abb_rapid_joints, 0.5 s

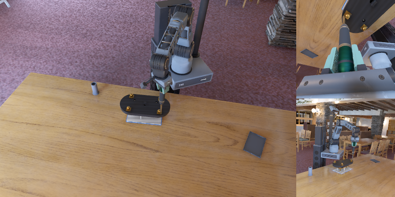R joints 43 19 88 5 83 27, 393 -283 316, -7 19 -98, -94 -33 0, 30. Torso joints 480. Base. Camera 1112 -624 1088, -64 23 -73, 33 94 1
MoveAbsJ [42.6,19.3,88.4,5.4,82.6,26.9], vmax, fine, tool0;
g_MoveTo 30.1;
Set_torso [479.8];
Set_base [0.0,0.0,0.0];

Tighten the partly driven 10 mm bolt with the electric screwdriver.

MoveAbsJ [42.8,19.5,87.4,5.3,83.4,26.8], vmax, fine, tool0;
g_MoveTo 0.0;
